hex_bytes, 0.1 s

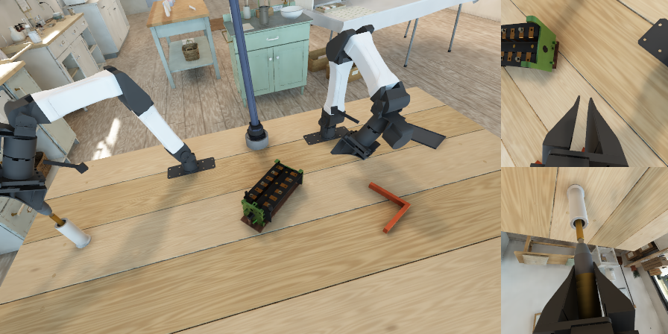R -635 468 393, -43 78 -45, 73 1 -69, 29. L 234 586 637, -49 87 -1, 63 36 69, 16. Camera 682, -8 70 71, 99 11 0

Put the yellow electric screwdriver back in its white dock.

873800891800800800AAE800800800800800800C7D
